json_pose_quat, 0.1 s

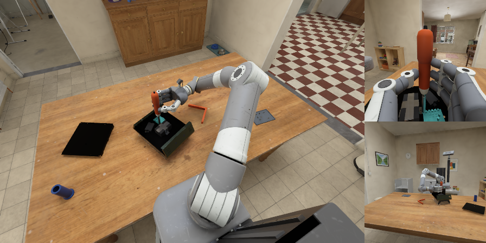R 541 7 217, -27 96 2, 96 27 -4, 23, tips 0 -26 175, 30 20 178, 0 20 178, -30 21 178. Base. Camera 8 125 774, 56 -26 -79, -42 -91 0
{"arm": {"position": [0.541, 0.007, 0.217], "rotation": [0.578, -0.432, -0.549, -0.421], "gripper": 0.023, "thumb": [0.000, -0.026, 0.175], "index": [0.030, 0.020, 0.178], "middle": [0.000, 0.020, 0.178], "ring": [-0.030, 0.021, 0.178]}, "base": [0.000, 0.000, 0.000]}

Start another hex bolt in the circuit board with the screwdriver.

{"arm": {"position": [0.540, 0.007, 0.215], "rotation": [0.578, -0.432, -0.550, -0.421], "gripper": 0.008, "thumb": [0.000, -0.003, 0.167], "index": [0.030, 0.008, 0.173], "middle": [0.000, 0.007, 0.174], "ring": [-0.030, 0.009, 0.173]}}
